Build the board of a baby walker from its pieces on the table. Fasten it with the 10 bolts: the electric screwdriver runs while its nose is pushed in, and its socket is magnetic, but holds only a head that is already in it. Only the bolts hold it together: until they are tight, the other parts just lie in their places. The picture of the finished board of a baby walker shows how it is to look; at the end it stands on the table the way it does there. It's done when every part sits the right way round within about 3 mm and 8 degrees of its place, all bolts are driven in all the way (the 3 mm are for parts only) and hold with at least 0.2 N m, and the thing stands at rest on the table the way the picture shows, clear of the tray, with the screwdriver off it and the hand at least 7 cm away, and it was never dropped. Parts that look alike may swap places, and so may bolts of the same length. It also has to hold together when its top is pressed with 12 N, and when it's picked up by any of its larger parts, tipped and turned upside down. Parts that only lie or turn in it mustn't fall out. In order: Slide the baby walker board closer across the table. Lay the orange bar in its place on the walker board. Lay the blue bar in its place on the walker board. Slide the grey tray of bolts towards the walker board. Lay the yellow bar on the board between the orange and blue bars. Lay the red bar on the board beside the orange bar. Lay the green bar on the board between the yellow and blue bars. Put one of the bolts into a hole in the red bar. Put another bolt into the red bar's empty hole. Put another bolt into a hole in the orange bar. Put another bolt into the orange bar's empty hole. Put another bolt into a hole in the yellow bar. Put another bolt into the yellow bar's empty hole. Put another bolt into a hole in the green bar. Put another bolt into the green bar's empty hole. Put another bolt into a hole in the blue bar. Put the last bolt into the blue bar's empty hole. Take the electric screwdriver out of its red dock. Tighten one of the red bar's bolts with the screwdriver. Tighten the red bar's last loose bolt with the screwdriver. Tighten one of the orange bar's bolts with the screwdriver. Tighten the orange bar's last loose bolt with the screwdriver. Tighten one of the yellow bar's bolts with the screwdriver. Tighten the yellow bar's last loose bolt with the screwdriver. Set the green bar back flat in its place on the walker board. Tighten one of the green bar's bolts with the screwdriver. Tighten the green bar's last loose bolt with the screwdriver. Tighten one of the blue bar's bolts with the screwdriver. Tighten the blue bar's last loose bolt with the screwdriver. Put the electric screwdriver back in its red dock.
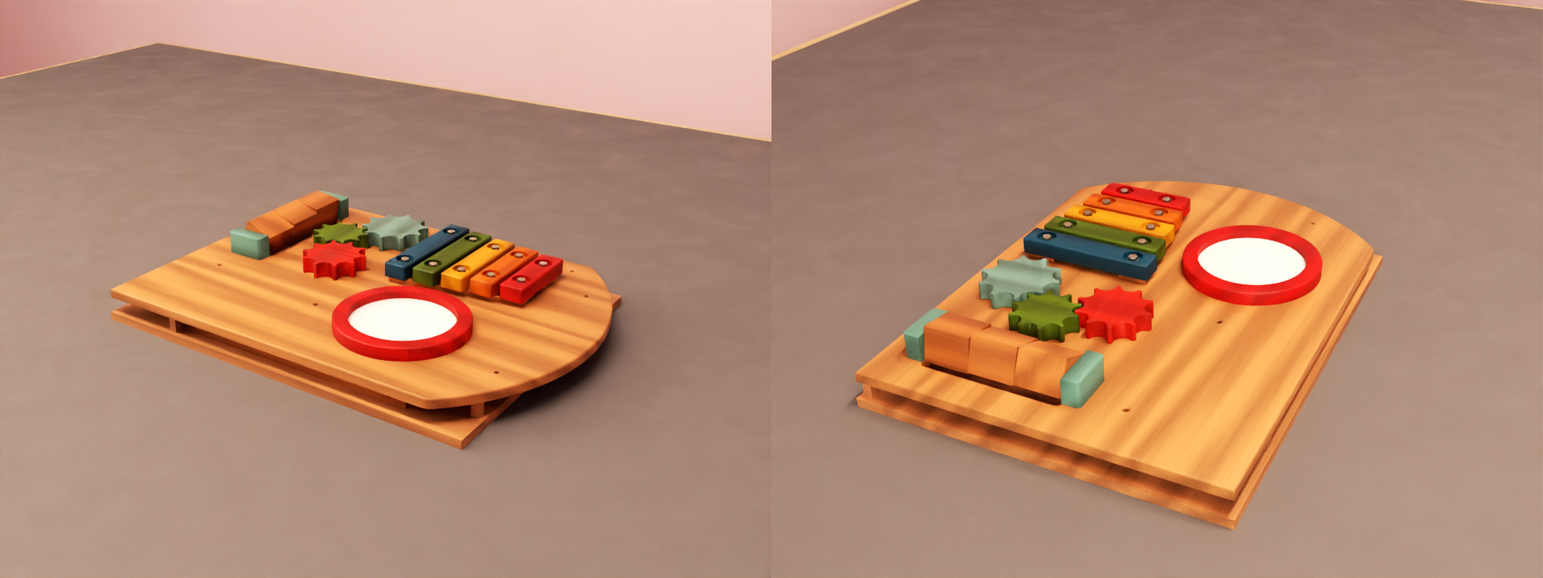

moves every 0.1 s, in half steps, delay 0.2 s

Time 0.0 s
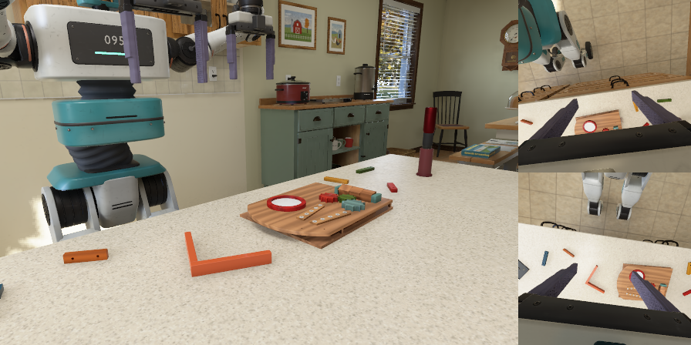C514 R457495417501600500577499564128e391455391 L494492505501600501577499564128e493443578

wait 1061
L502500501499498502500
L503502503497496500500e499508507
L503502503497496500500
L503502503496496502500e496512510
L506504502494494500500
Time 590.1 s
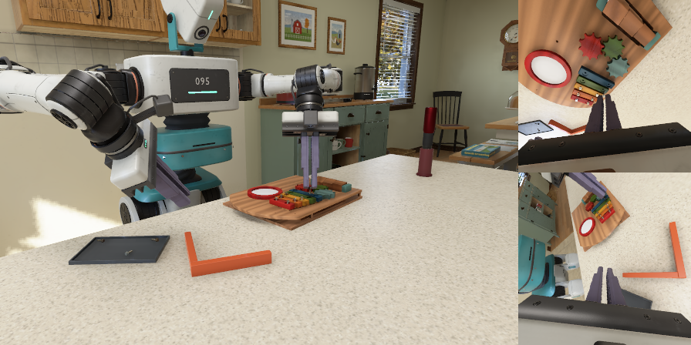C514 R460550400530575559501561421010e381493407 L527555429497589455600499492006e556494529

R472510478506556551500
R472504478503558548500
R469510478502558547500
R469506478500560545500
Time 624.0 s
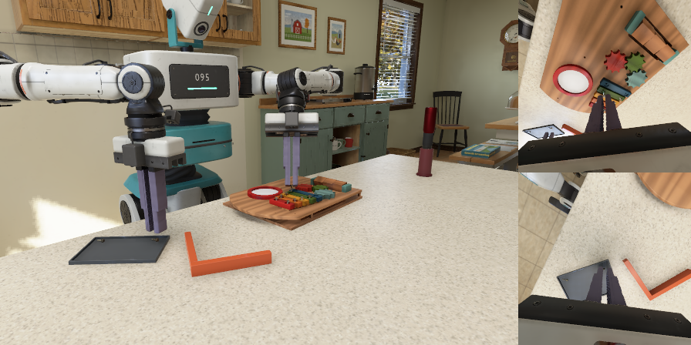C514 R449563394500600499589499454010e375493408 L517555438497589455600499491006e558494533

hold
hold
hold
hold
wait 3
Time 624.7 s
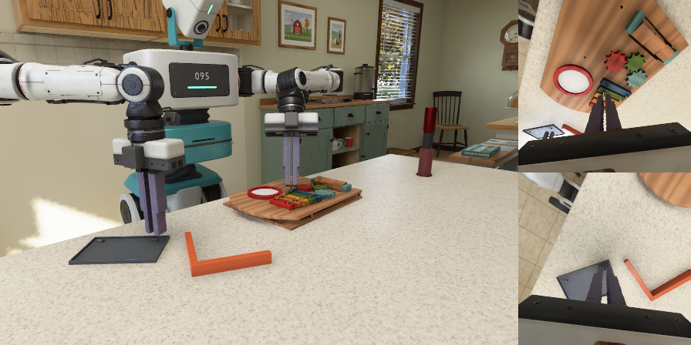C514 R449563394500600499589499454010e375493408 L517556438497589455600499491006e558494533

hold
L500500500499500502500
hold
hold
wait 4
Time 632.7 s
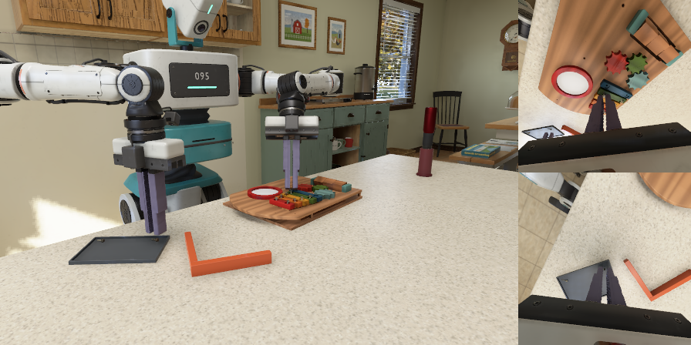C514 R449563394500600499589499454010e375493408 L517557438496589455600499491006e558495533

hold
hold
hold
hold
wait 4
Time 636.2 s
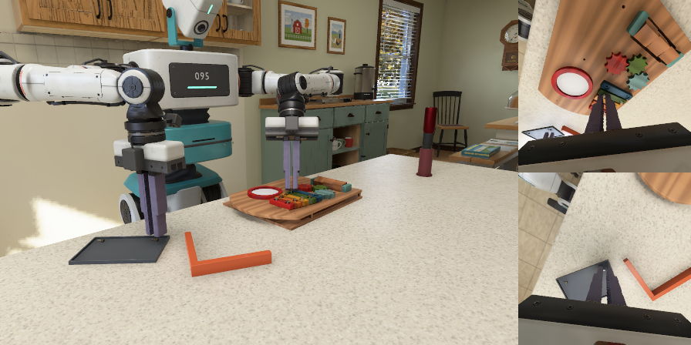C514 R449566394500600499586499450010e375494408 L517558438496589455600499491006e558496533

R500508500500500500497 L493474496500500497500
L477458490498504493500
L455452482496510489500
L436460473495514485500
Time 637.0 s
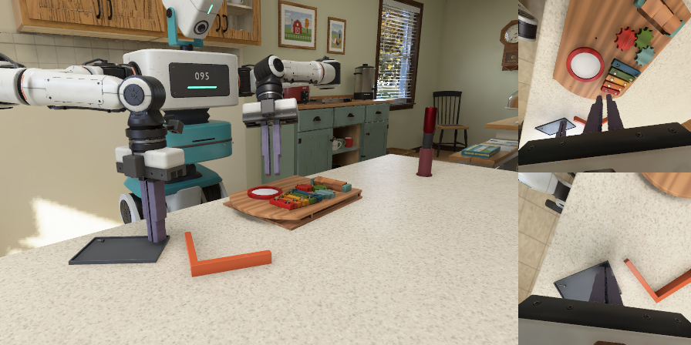C514 R449567394500600499586500449002e375494408 L499545431505586450596483479010e549486518

R500500500500500500504 L430480476495514482505
L445482481496512486500
L459486486498508490500
L474490490498506493500
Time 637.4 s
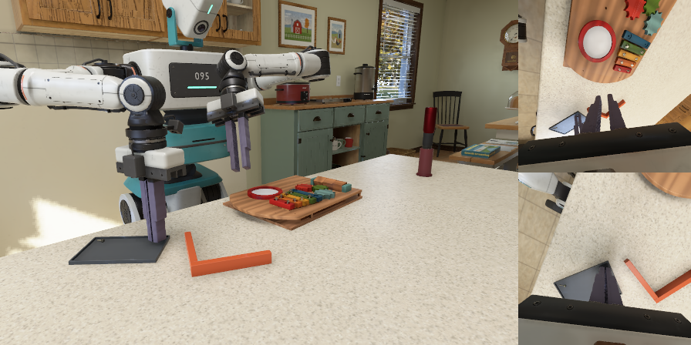C514 R449567394500600499586500449002e376494408 L484541426511583446590468470015e538481506

L486494495
L494498498
hold
L500500500
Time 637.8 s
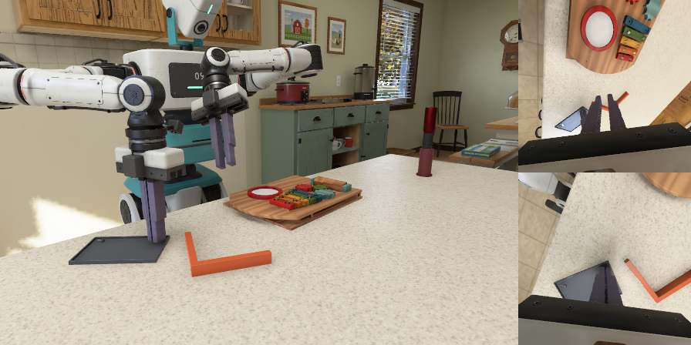C514 R449567394500600499586499449003e375494408 L480539424513583445588465468015e534479503

hold
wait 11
R500494500
R501486498
R498486490
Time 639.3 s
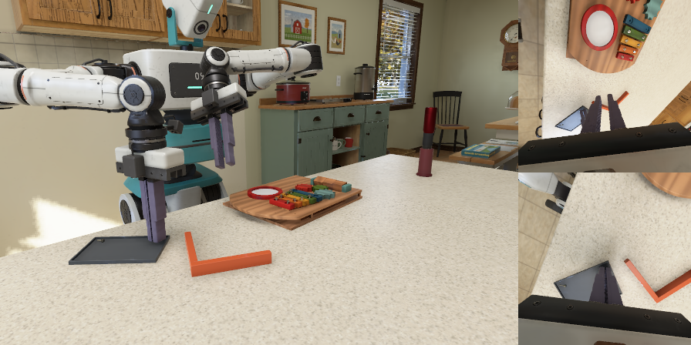C514 R449567394500600499586499449003e375494408 L480539424513583445588465468015e534480503

R494494479
R494502479
R498508487
R500510494
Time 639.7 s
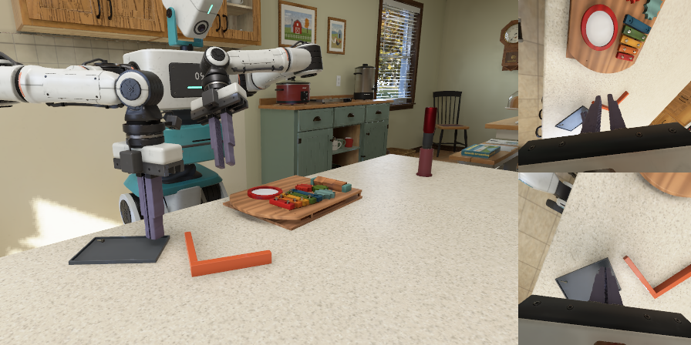C514 R449565391500600499586500449003e375494408 L480539424513583445588465468015e534480503

R498510499500500500514
R500508500500500500507
hold
hold
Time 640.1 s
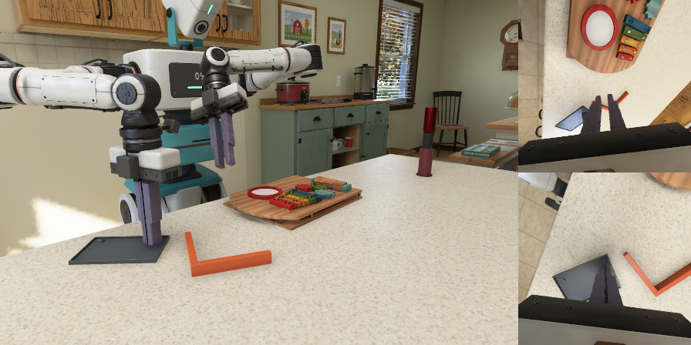C514 R448567390500600499586500449003e375494408 L480539424513583445588465468015e534480503

R499500502500500500495
hold
R500500500
hold
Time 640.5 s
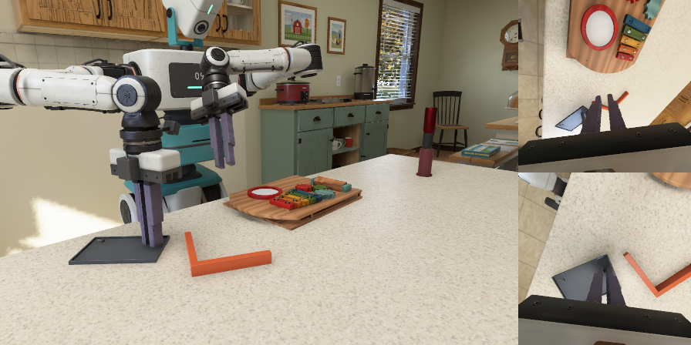C514 R448568390500600499586500449009e375494408 L480539424513583445588465468015e534480503

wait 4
R500500500500500500503
hold
hold
R500500500500500500495
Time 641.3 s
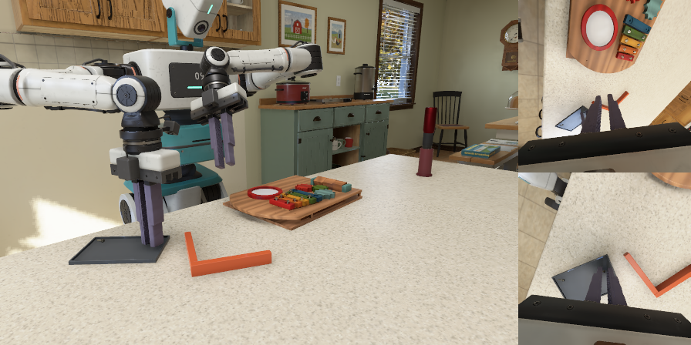C514 R448568390500600499586500449012e375494408 L480539424513583445588465468015e534480503

hold
hold
hold
hold
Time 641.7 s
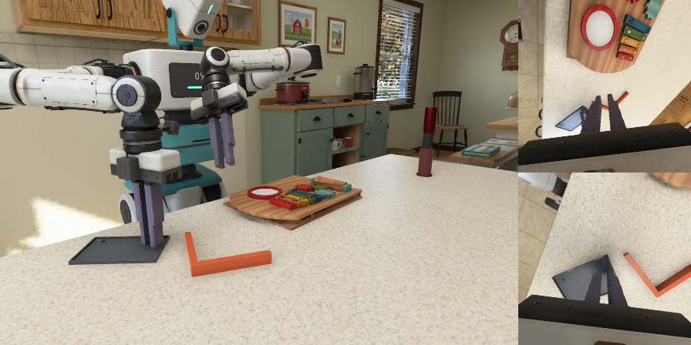C514 R448568390500600499586500449009e375494408 L480539424513583445588465468015e534480503

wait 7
R500492500
R500480500 L500500500500500497500
R499460502500506500500
R500440503502516501500 L500500500500500500500
R499444504505534507500
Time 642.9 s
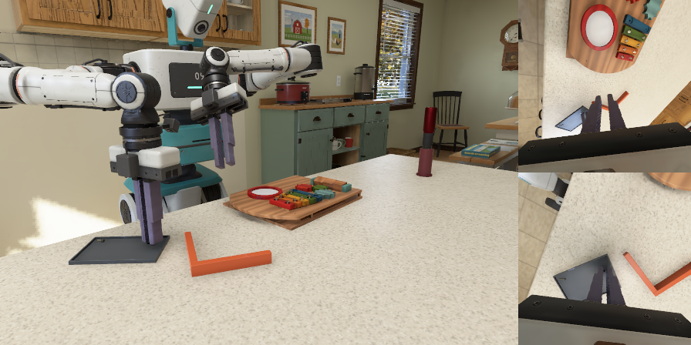C514 R448564390500600499586500448009e375493408 L480539424513583445588464468015e534479503

R497472503505556512500
R495494503504570517500e529490494
R493500502503572518500
R493500502500572518500
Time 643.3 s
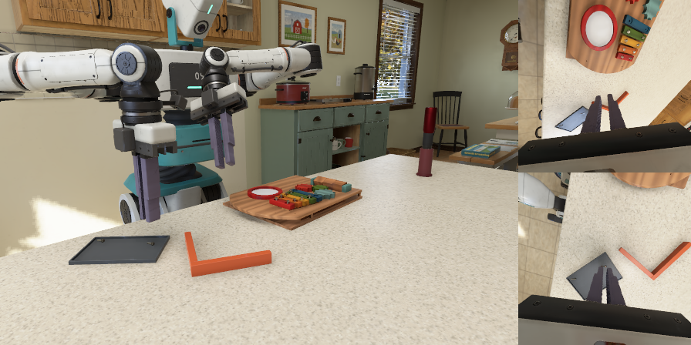C514 R447556391493600504559507419009e379490407 L480539424513583445588465468015e534479503

R492502503498574520500
R493500505497574521500
R495498503494572522500
R495500503493568523500
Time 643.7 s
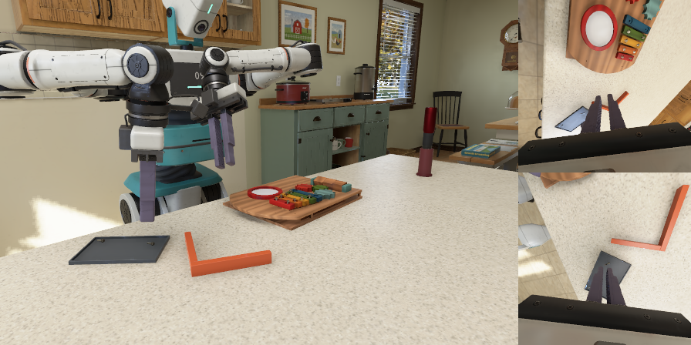C514 R446555392483598510513512401009e386490406 L480540424513583445588465468015e534479503

R493502502490566523500e528492498
R495516503491554519500
R495534503494538513500
R496542502498522509500
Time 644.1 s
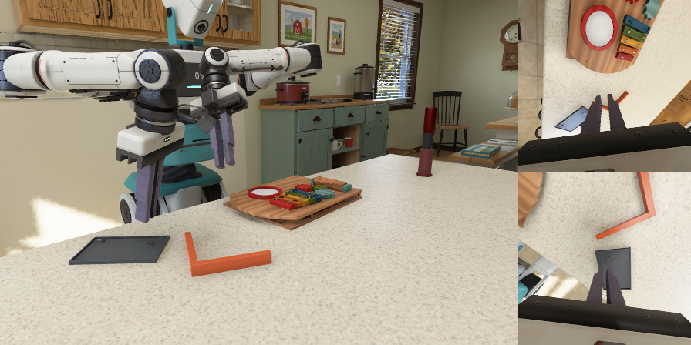C514 R444556392473595516461504408009e392489406 L480539424513583445588465468015e534479503

R500530500497508503500
R500518500 L500500500
hold
hold
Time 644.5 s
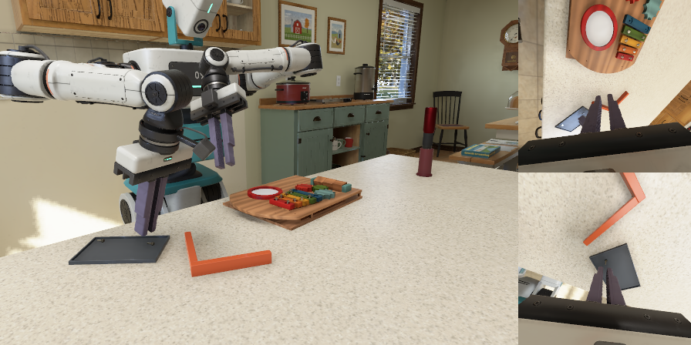C514 R444563393470594517448499414009e393492406 L480540424513583445588465468015e534479503

hold
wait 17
R500506500
R500510497500498500500
R500514497
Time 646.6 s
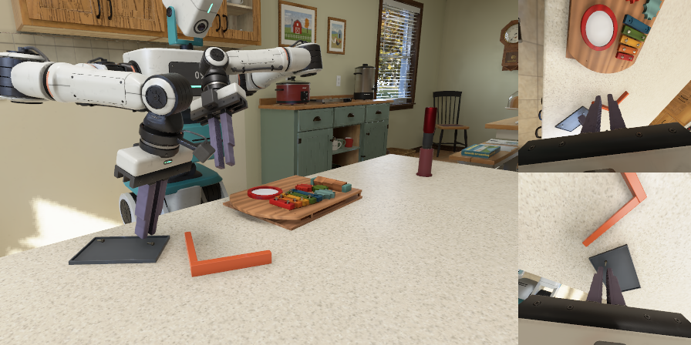C514 R444564393470594517449500414009e393492406 L480540424513583445588465468015e534479503

R500516500
R499516502
R500512500
R500506500
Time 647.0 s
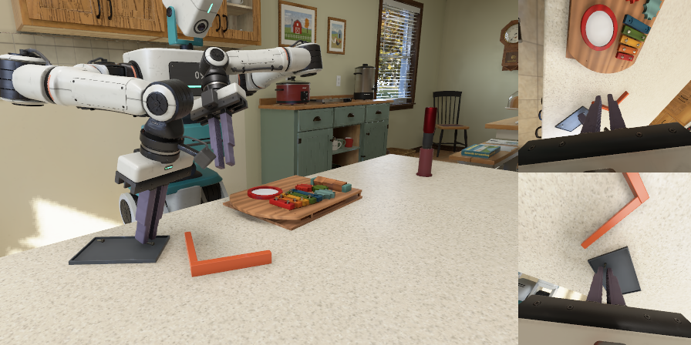C514 R444567393470594517449500414009e393494406 L480540424513583445588465468015e534479503

hold
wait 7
R500502500500498500497
hold
R500502500500500500500
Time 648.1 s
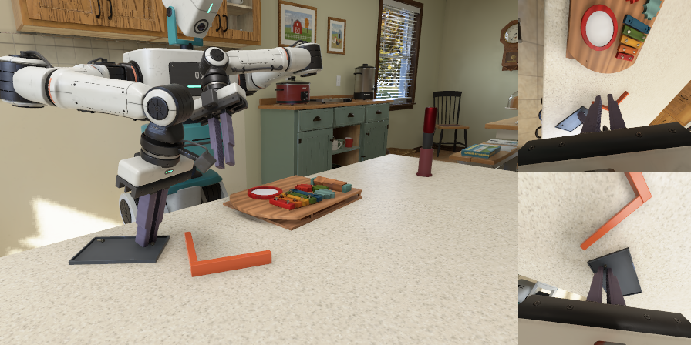C514 R444568393470594517450499414009e393494406 L480540424513583445588465468015e534479503

hold
hold
R500502500500500500497
hold
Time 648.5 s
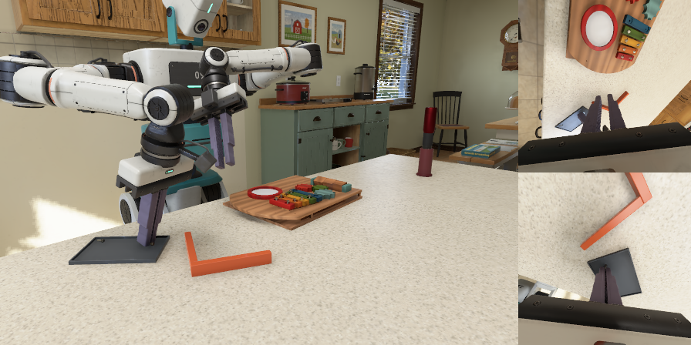C514 R444568393470594517450499413002e393494406 L480540424513583445588465468015e534479503

hold
R500502500500500500504
R500494500
R500482500
R503462500504494495500
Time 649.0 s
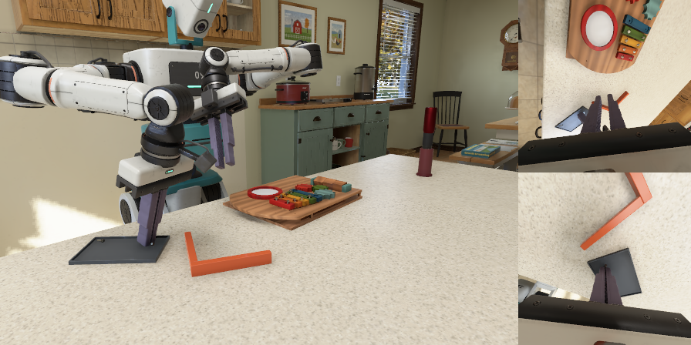C514 R444568393470594517450499413002e393494406 L480540424513583445588465468015e534479503

R507442504512486489500
R518446510521472479500
R531468516530458468500
R535484520533450460500
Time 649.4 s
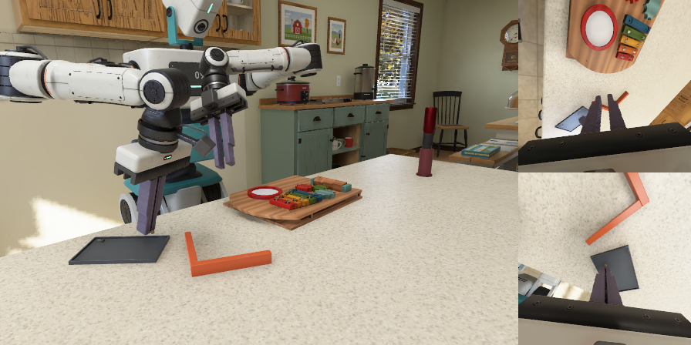C514 R445558393474595520457507410002e391491406 L480540424513583445588465468015e534479503

R537490522532448454500
R537488522529448451500
R537488522525450450500
R537486522522452448500
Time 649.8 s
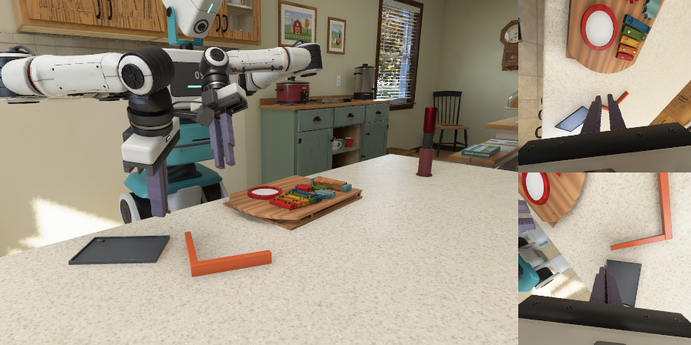C514 R453555397493593537500537407002e389494406 L480540424513583445588465468015e534479503

R538486520520452443500
R537486519517452441500
R537486519513456440500
R537484519510458437500
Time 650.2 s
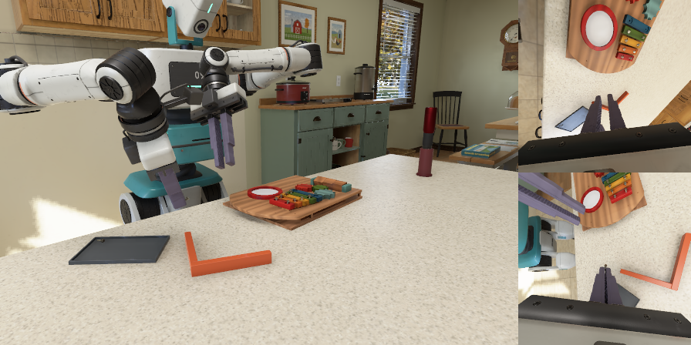C514 R462551403516582554555538426002e388499406 L480540424513583445588465468015e534479503

R535484520508460436500
R535482520505462433500
R535482518504466432500e499526504
R539488526501470435500
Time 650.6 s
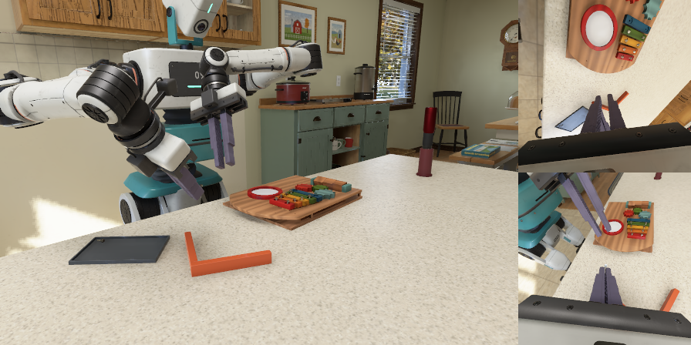C514 R470547407534566567586506450002e387505407 L480540424513583445588465468015e534479503

R547496541499476441500
R543504551498482456500
R533512553500492479500
R523514544501498493500
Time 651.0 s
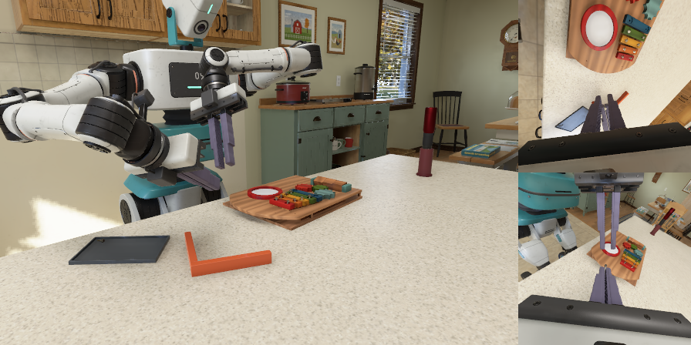C514 R478546413545550574589471465002e388512409 L480540424513583445588465468015e534479503

R513510527
R505504512
R502502504
hold
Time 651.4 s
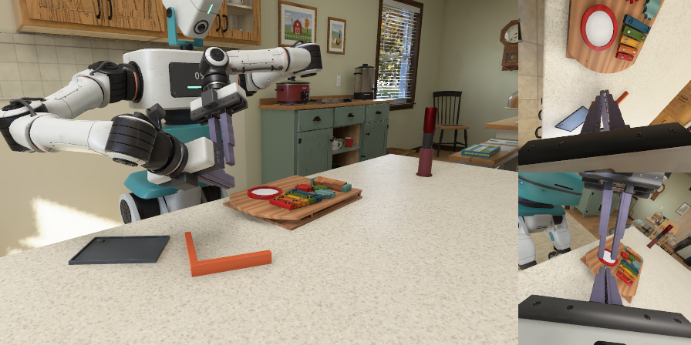C514 R483548422547547575588465467002e387515409 L480540424513583445588465468015e534479503

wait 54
L501502498500500500503
L501506496
L504512493500500500496
L502516491
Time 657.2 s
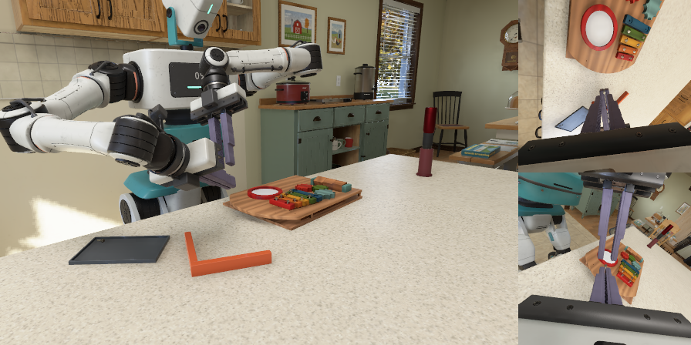C514 R483548422546547575588466467002e387515409 L480540424513583445588465468015e534480503

L502516491
L501514493
L502510494
L501504496
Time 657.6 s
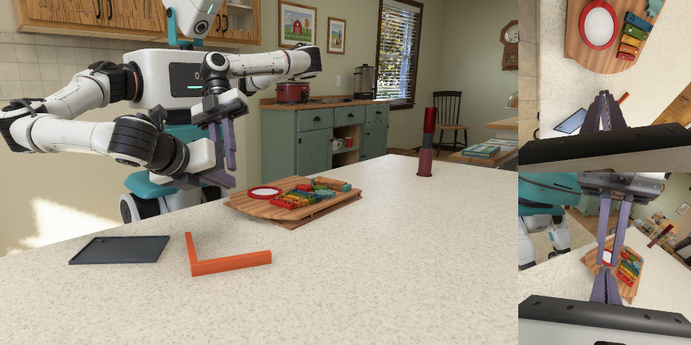C514 R483548422546547575588466467002e387515409 L481543422513583445588465468011e534482502

hold
hold
L500500500500500500497
hold
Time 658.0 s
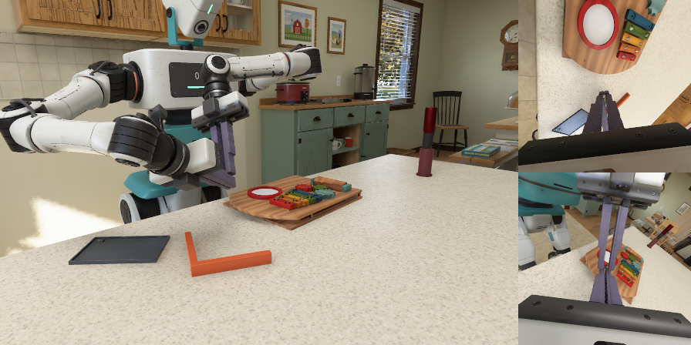C514 R483548422546547575588466467002e387515409 L481544422513583445588465468011e534482502

L500500500500500500497
L500500500500500500497
hold
hold
L500500500500500500504
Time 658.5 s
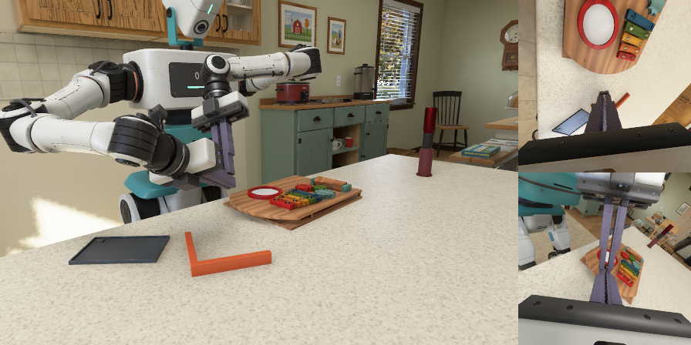C514 R483548422546547575588466467002e387515409 L481544422513583445588465468007e534482502

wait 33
R500500500498500499514
R500500500498500499508
R500500500500500500500
hold
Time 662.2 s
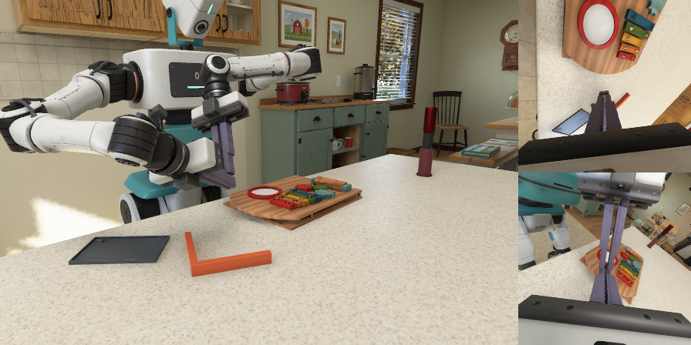C514 R483548422547547575588465467008e387515409 L481544422513583445588465468006e534482502

hold
hold
hold
R497496492 L499492502
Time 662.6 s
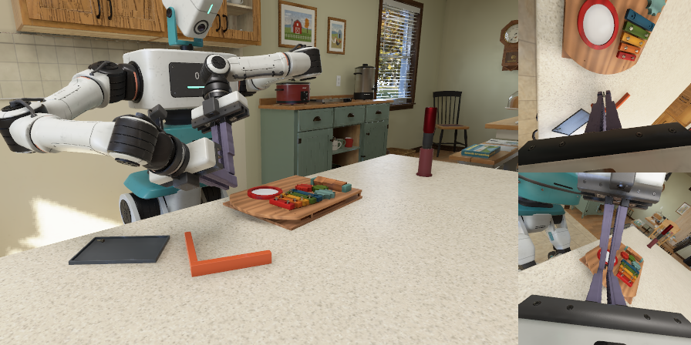C514 R483548422547547575588465467010e387515409 L481544422513583445588465468006e534482502

R490492481 L499482504
R471488464496500505500 L519482509502496504500
R451486447489502512500 L546490514504492511500
R428500445476506524500 L572504515505490515500
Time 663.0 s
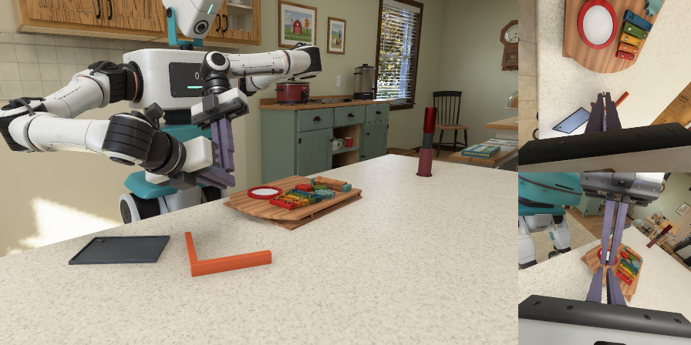C514 R480547417546549574588466468010e386513409 L482541423513583446589466469006e535480503

R409518455463508534500 L589516517507488517500
R397526460454510540500 L595518516505486518500
R390524462452512543500 L595518516507486517500
R385520461450514542500 L594518514508486518500
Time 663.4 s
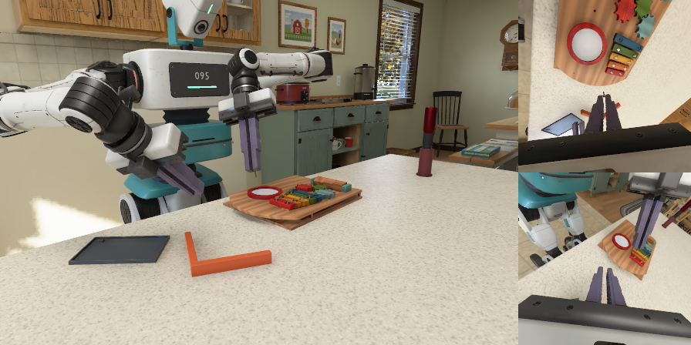C514 R458550406533579552593481469010e374504410 L503544427506587451595481477006e547485515

R381518457450516542500 L593518515508484518500
R385518458450516539500 L589518517508484515500
R393520462453514533500 L580518514507486514500
R417530473463512527500 L560524510505490510500
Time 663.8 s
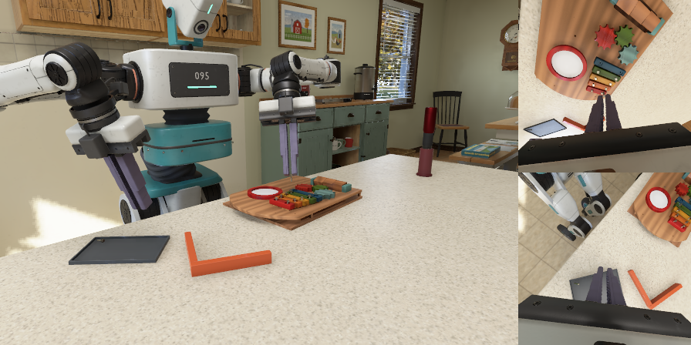C514 R436553398513597519593495462010e358497415 L521548430500590456599493486006e555489526

R449542485477508517500 L537534506503494505500
R477542493489502509500 L519532503
R492530501497500503500 L508524499500498500500
R499516502 L503512500
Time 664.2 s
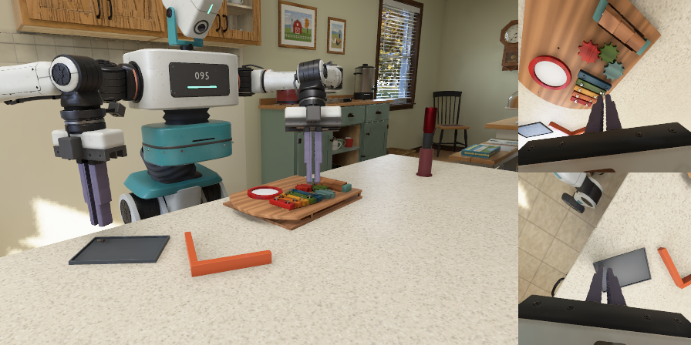C514 R423561394500600499590499457010e352497419 L530554431498591458600499491006e557493530

R500506500 L500504500
hold
hold
hold
hold
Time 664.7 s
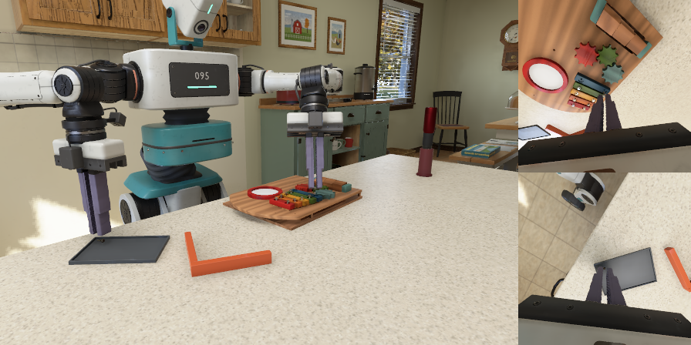C514 R423563394500600499590499457010e352497419 L530555431498591458600498492006e557494531

L500500500502500501500
hold
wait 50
L500504500
L500508500
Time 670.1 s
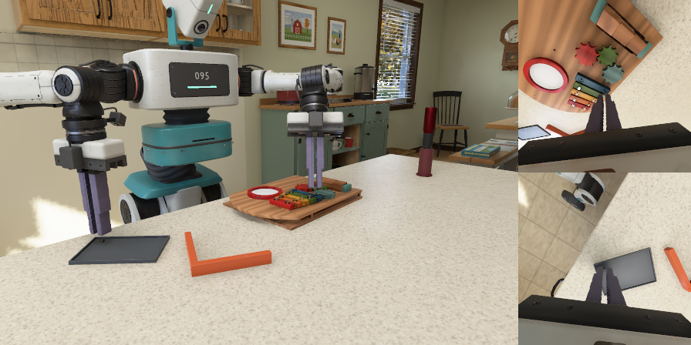C514 R423563394500600499590499457010e352497419 L530555431497591459600499492006e557494530

L503508500
L503506500
L503504500
L503504500
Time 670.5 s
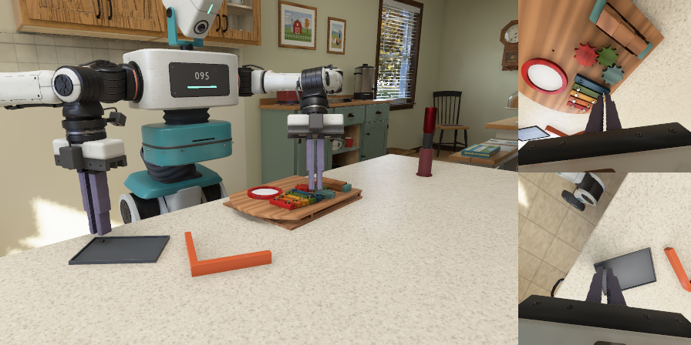C514 R423563394500600499590499457010e352497419 L531557431497591459600499491006e557494530

hold
hold
hold
hold
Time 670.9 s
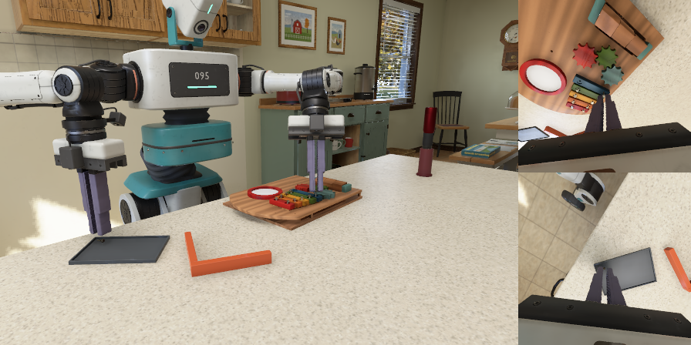C514 R423563394500600499590499457010e352497419 L531557431497591459600499492006e557495530

hold
hold
hold
L500502500
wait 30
R500504500 L500502500
R500510500 L500506500
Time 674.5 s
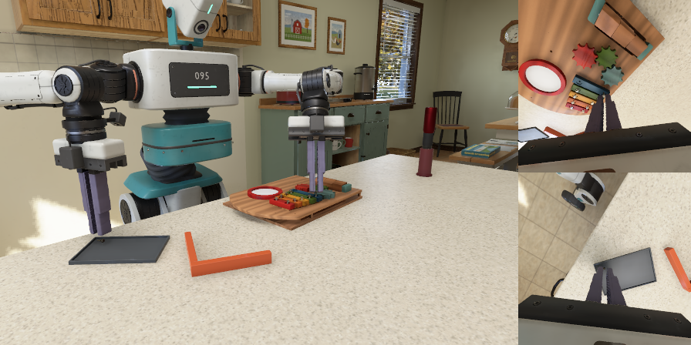C514 R423563394501600499590499457010e352497419 L531558431497591459600499492006e557495530

R502514501 L500508500500500500514
R503516503500502500500 L500504500500500500504
R502514504 L500494500
R499510502 L500484500
